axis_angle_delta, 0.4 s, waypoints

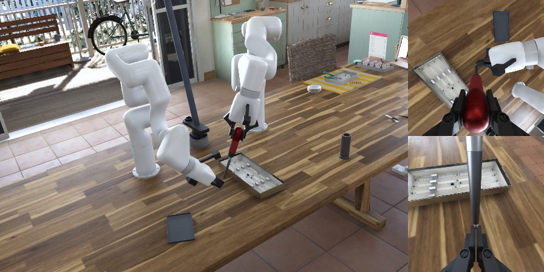R 434 -187 73, 18 69 -70, 97 -25 0, 2. L 457 -92 267, -8 -33 -94, -54 -78 31, 35. Camera 1476 -857 920, -76 46 -46, 55 83 -8

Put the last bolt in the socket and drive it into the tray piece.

right position: -0.2 -0.6 -1.7; rotation: -0.40 0.35 -0.85 0.1; gripper: 0.0
left position: 0.1 0.0 0.2; rotation: -0.88 -0.43 0.20 0.2; gripper: 0.0
